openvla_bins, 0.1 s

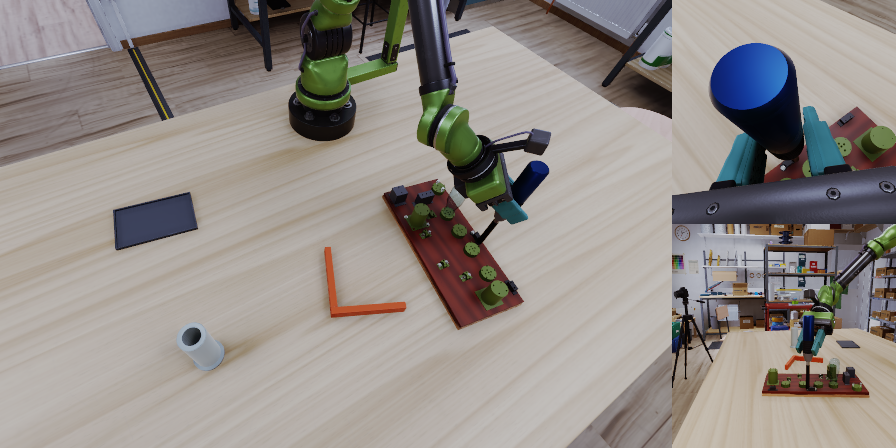R 301 -32 584, 71 46 52, -12 82 -56, 37. Camera 588, 7 -56 -83

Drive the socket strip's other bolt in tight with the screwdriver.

128 127 127 128 128 128 2
